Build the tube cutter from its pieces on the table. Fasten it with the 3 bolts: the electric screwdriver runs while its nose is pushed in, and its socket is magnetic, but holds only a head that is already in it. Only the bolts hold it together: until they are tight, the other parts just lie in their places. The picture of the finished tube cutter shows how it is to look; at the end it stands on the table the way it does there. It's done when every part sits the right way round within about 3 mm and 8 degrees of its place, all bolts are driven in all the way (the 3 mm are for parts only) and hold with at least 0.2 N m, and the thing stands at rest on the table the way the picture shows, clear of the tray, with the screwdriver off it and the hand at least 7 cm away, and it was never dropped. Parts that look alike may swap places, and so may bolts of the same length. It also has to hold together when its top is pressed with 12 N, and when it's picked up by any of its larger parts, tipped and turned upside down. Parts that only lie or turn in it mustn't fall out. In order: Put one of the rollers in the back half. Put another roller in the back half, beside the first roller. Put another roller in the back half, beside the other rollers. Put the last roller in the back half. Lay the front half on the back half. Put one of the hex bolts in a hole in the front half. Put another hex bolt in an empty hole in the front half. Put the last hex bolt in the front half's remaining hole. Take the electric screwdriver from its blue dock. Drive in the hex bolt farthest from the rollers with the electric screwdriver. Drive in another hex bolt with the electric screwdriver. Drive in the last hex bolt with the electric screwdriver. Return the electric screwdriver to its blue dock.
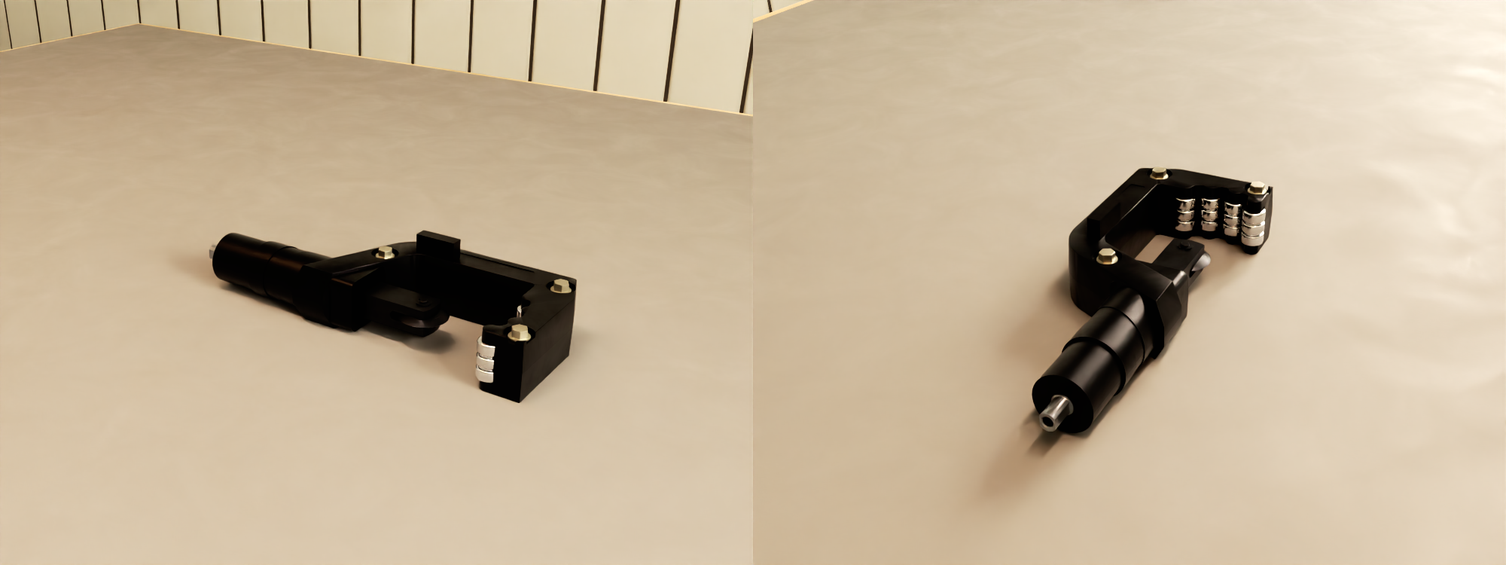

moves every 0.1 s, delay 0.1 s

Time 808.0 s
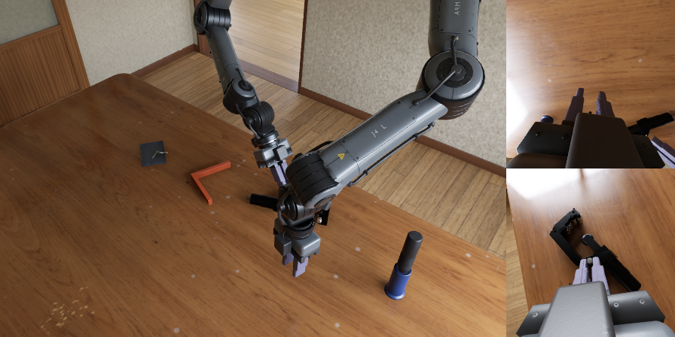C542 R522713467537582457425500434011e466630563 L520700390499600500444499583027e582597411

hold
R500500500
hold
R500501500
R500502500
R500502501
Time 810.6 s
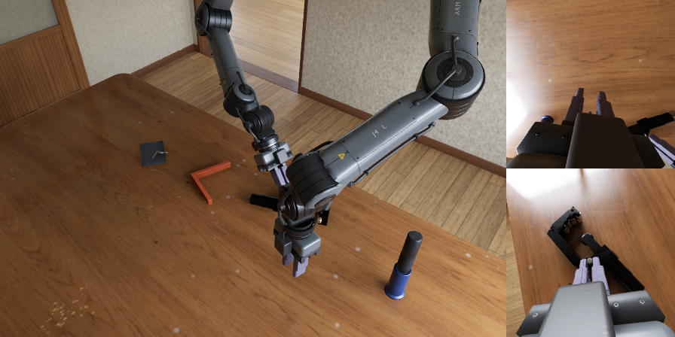C542 R522716466538582457425500434011e467631562 L520700390499600500444499583027e582597411

R500501501
hold
R499502501
hold
hold
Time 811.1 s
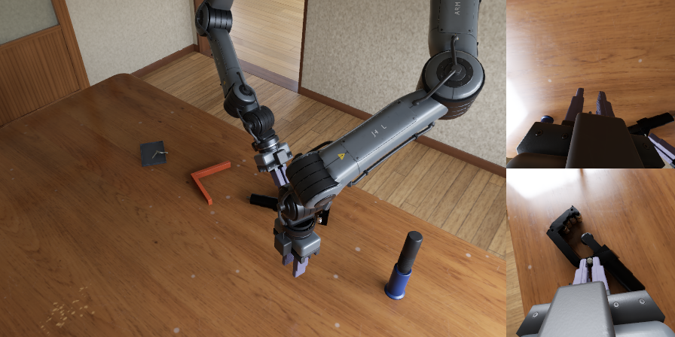C542 R522717466538582457425500434011e467631562 L520700390499600500444499583027e582597411

hold
hold
Re516506510
R500500501500500500514
R500500501500501500506
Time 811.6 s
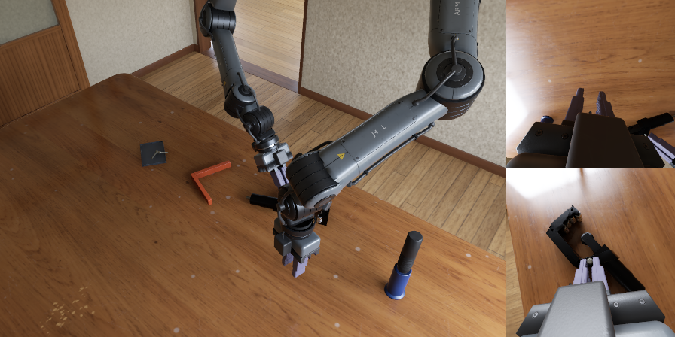C542 R522717466538582457425500434011e471632564 L520700390499600500444499583027e582597411

hold
R500500500500500500500
hold
hold
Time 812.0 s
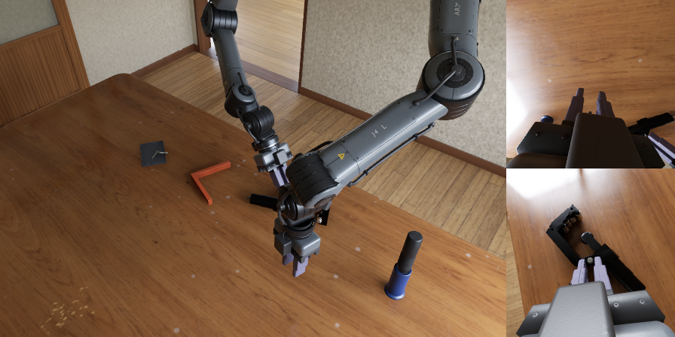C542 R522717466538582457425500434017e471632564 L520700390499600500444499583027e582597411

hold
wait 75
R500496500
R500488500
R500482501
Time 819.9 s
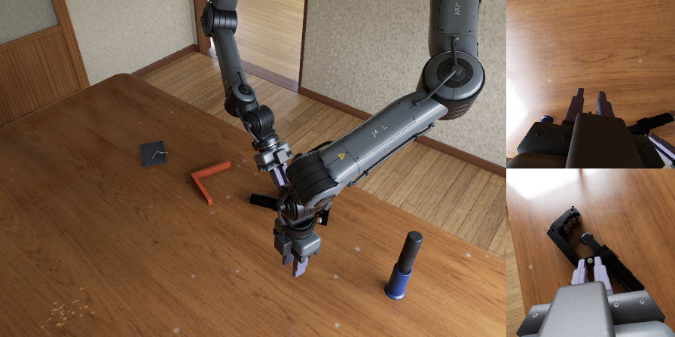C542 R522714466538582457425500434017e471632565 L520700390499600500444499583027e582597411

R501478501
R501478501
R500483500
R500490499
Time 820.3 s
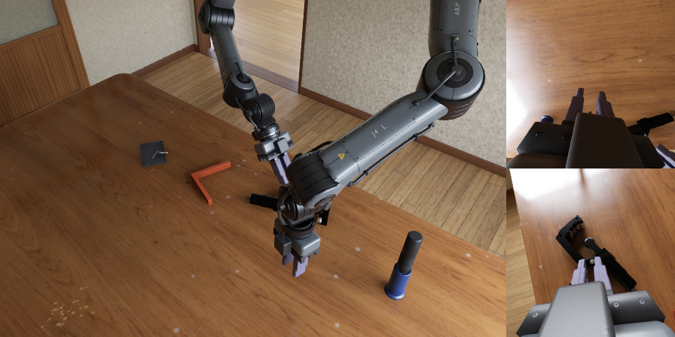C542 R522705467538582457425500434017e469631567 L520700390499600500444499583027e582597411

hold
hold
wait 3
B501499500
B503492500
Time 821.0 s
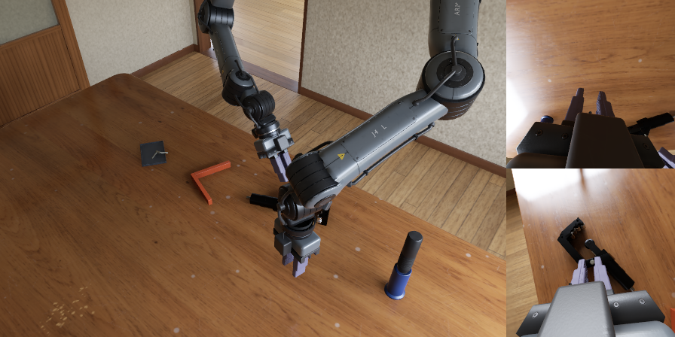C542 R522704467538582457425500434017e468631567 L520700390499600500444499583027e582597411

B508481500
B513470500
B517460500
B520451500
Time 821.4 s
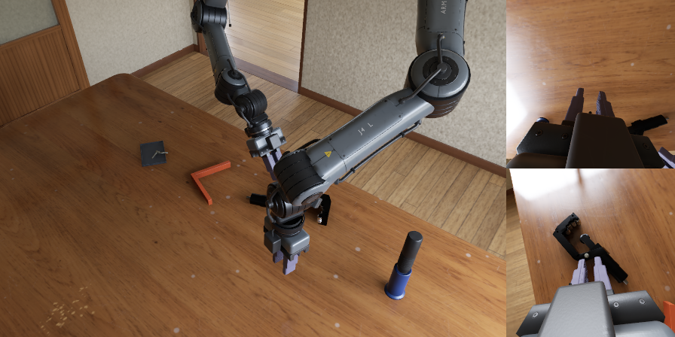C542 R512704469538582457425500434017e456631571 L510700392499600500444499583027e570597414

B523446500
B524443500
B524442500
B524444500
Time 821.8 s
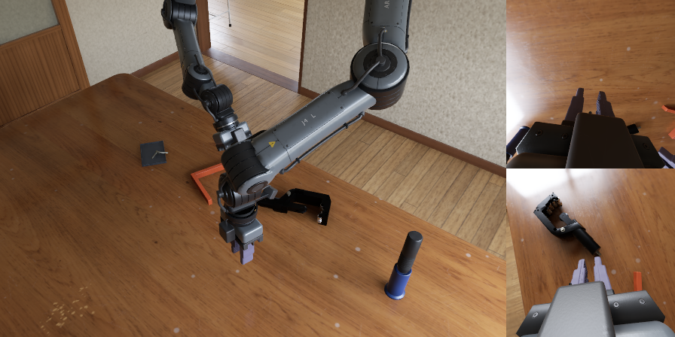C542 R487704476538582457425500434017e430631578 L485700400498600500444499583027e544597422

B522448500
B519455500
B515464500
B511474500
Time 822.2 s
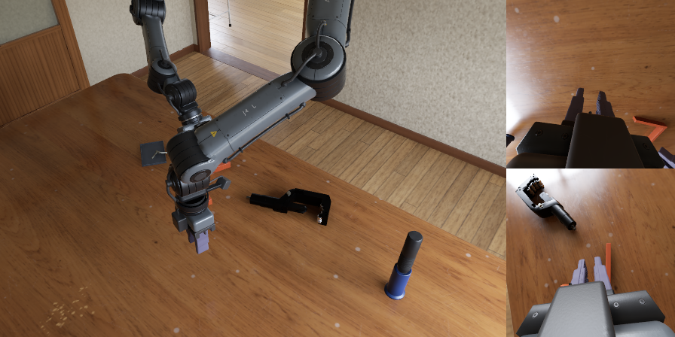C542 R463704483538582457425500434017e409631584 L461700407498600500444499583027e522597428

B506485500
hold
hold
hold
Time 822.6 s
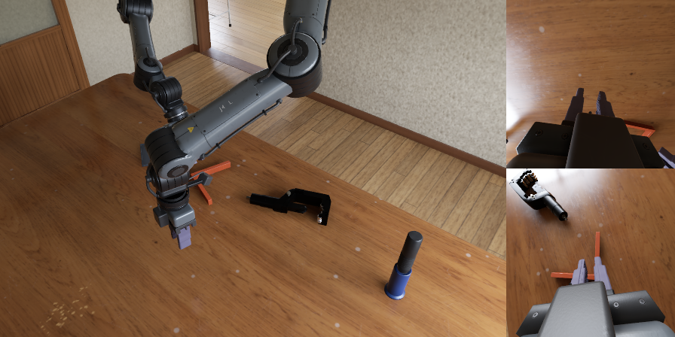C542 R458704485538582457425500434017e405631586 L456700408499600500444499583027e518597429

hold
hold
hold
hold
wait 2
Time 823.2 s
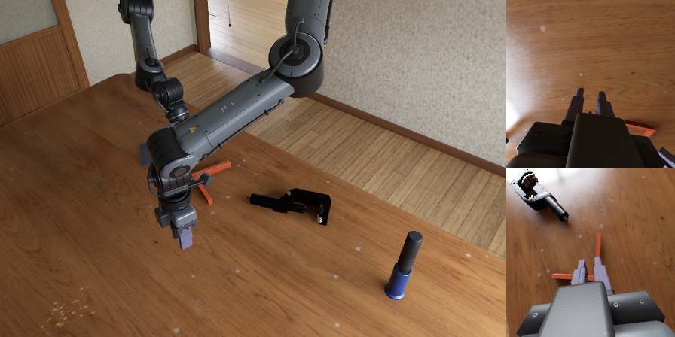C542 R458704485538582457425500434017e405631586 L456700408499600500444499583027e518597429

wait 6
R500500500500501500513
R497500503503504497500
R494500508508509492500
R489500512513516487500
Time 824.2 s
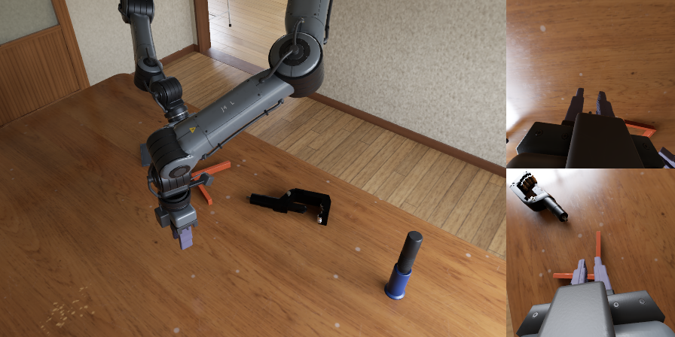C542 R457704486539582459420508440022e405631587 L456700408499600500444499583027e518597429

R486500515516520484500
R484501517518522482500
R483501517519524481500
R484500516520524481500
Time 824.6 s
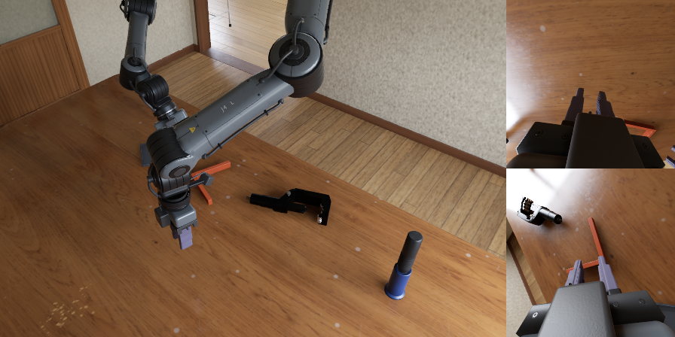C542 R450704493548581466413542476030e407631590 L456700408499600500444499583027e518597429

R484499516520523482500
R484499516521523484500
R484499516523522485500
R484499516524522485500
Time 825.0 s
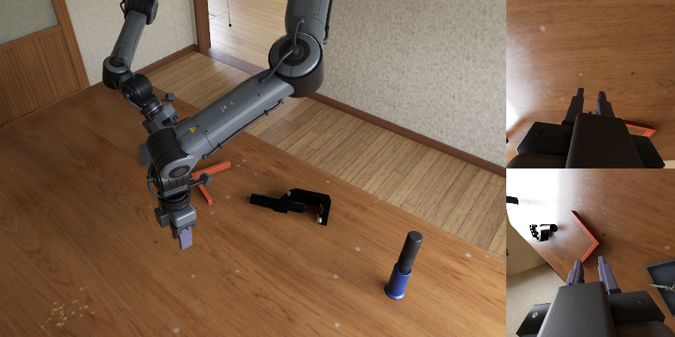C542 R443704500558577473426563523030e407631591 L456700408499600500444499583027e518597429

R483499515525522485500e484495494
R483500517525521485500e472490495
R481499516525521486500e469487496
R483499517526521487500e470486495
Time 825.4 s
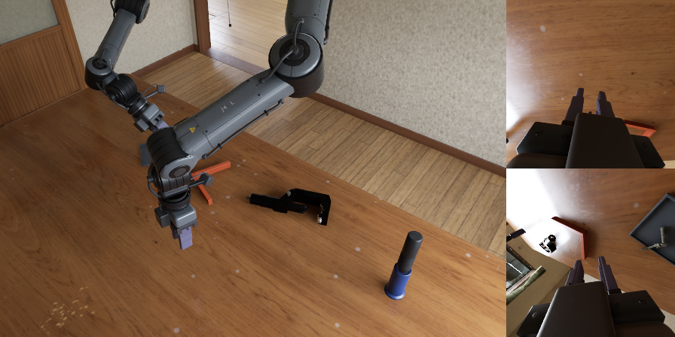C542 R435703507567572480456559567030e397627589 L456700408499600500444499583027e519597429

R483499517527520488500e472485493
R482499517528519489500e474485490
R483500516529519490500e476485489
R486502515529519490500e479487487
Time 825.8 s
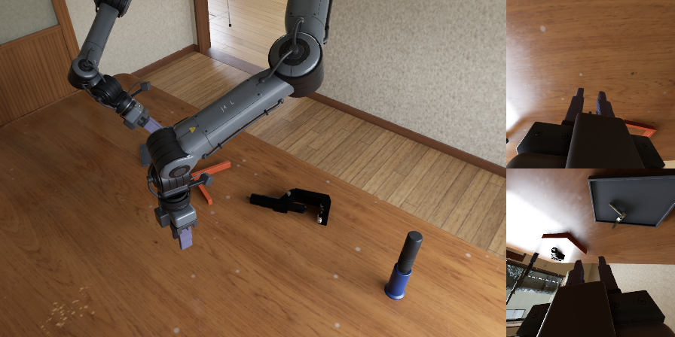C542 R428703514574567489488529595030e386621585 L456700408499600500444499583027e518597429

R489505513527518490500e483490484
R491514510518512493500e489493482
R492524508508505497500
R496524504
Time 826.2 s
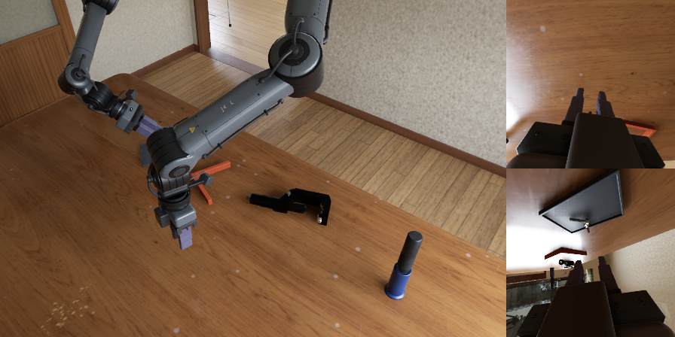C542 R423709519579561493508501600030e381618578 L456700408499600500444499583027e518597429

R500518501
R500510500500500501500
hold
hold
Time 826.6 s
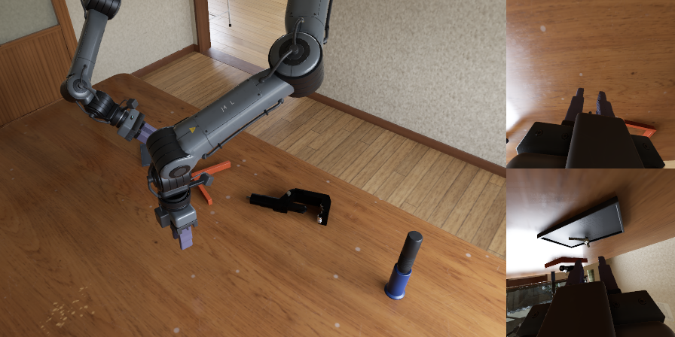C542 R423714519579561493509501600030e383619574 L456700408499600500444499583027e518597429

hold
hold
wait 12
R500503500500500500485
R500509500
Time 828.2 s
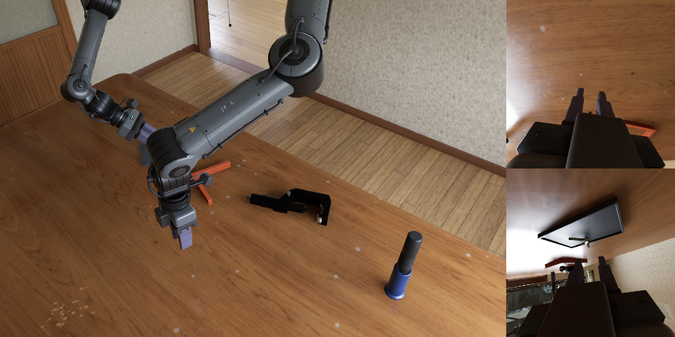C542 R423715519579562493508501600030e383619574 L456700408499600500444499583027e518597429

R500514500500499500500
R499516499
R498514499
R500512500
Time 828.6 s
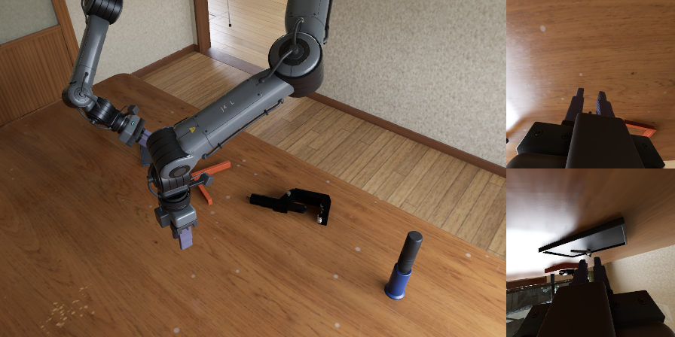C542 R423721519579561494508501600015e386621566 L456700408499600500444499583027e518597429

R501509500
R501505500
hold
hold
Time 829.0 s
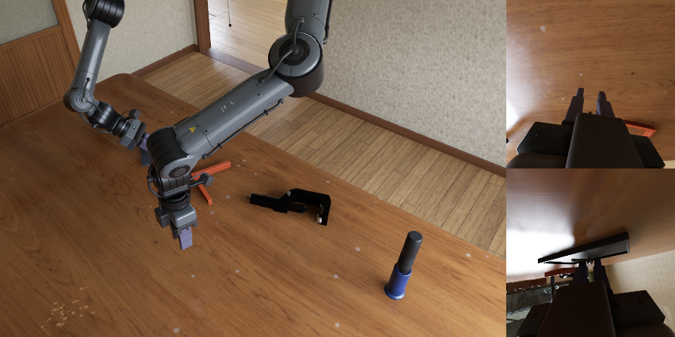C542 R423723519579561494508501600015e388621563 L456700408499600500444499583027e518597429

R500501500500500500485
hold
hold
hold
